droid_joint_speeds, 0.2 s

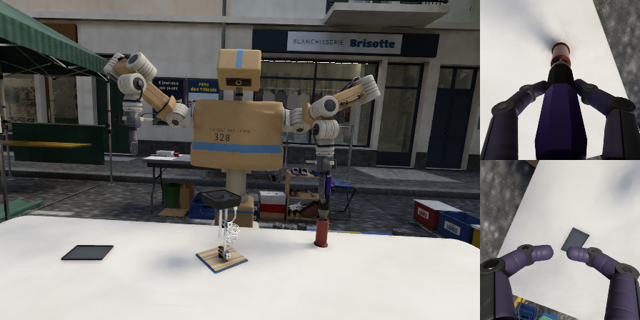R joints 143 44 -128 113 -78 33 121, 351 -338 292, 0 0 -100, 87 49 0, 14, tips 0 -16 130, 0 15 131. L joints 126 44 -129 126 -68 8 137, 336 323 173, 5 6 -100, -87 49 -1, 27, tips 0 23 146, 0 -20 146. Torso joints 487. Base. Camera 1158 49 409, -99 -3 -14, -4 100 4

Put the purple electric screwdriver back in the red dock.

[0.00, 0.00, 0.00, 0.00, 0.00, 0.00, 0.00, 0.88, 0.000, 0.000, 0.000, 0.000, 0.000, 0.000, -0.02, 0.01, -0.01, -0.07, 0.01, 0.04, -0.12, 0.91, 0.000, 0.000, 0.000, 0.000, 0.000, 0.000, 0.000, 0.000, 0.000, 0.00]
